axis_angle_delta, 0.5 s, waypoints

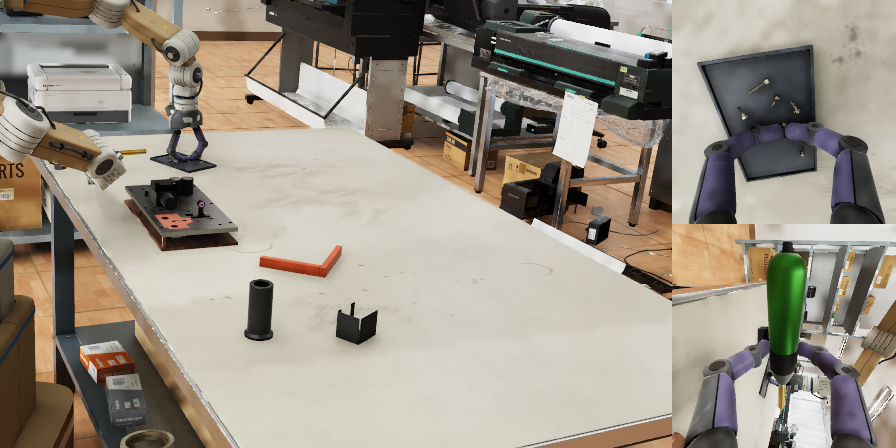R 302 116 852, -34 93 -16, -7 14 99, 27, tips 0 -22 146, 0 21 146. L 486 432 760, 4 4 -100, 72 69 6, 1, tips 0 10 129, 0 -8 128. Base. Camera 765 -1979 1457, 5 94 -33, 100 -2 8

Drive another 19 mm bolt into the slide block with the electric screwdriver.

right position: 0.0 0.0 0.1; gripper: 1.2; thumb: 0.0 2.8 -1.3; index: 0.0 -3.9 -2.0
left position: 0.0 0.1 -0.3; gripper: 0.0; thumb: 0.0 -0.2 -0.1; index: 0.0 0.3 -0.1
